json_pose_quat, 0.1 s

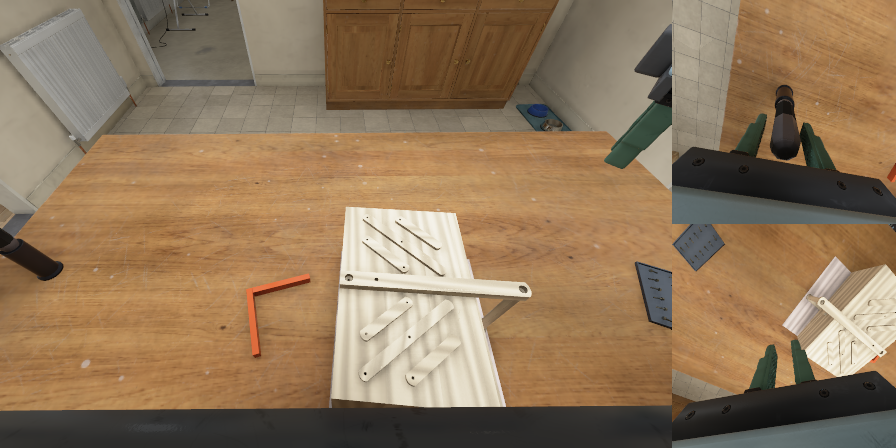R 453 -337 354, 0 0 -100, -71 71 0, 21. L 495 632 182, 0 0 -100, 10 -99 0, 48. Base. Camera 185 0 555, 62 0 -78, -1 -100 0
{"right": {"position": [0.453, -0.337, 0.354], "rotation": [0.001, -0.383, 0.924, 0.002], "gripper": 0.021}, "left": {"position": [0.495, 0.632, 0.182], "rotation": [0.000, 0.999, 0.052, -0.001], "gripper": 0.048}, "base": [0.000, 0.000, 0.000]}

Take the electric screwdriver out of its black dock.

{"left": {"position": [0.495, 0.632, 0.162], "rotation": [0.001, 0.999, 0.053, 0.000]}}
